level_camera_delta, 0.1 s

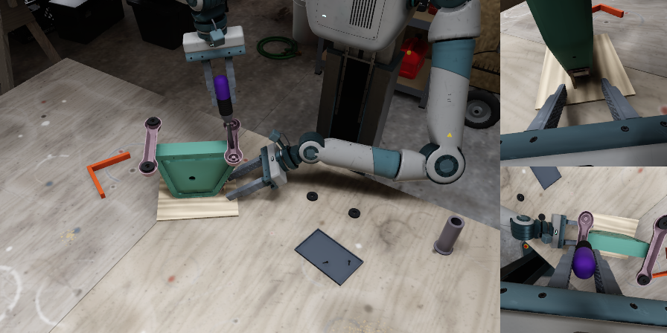R -60 642 888, 11 99 -4, -99 11 -9, 33. L -52 954 896, -85 53 -5, -6 0 100, 66. Base. Camera 976, 0 70 72, 100 0 0

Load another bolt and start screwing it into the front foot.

R495505498501501499490 L503529499501499492500
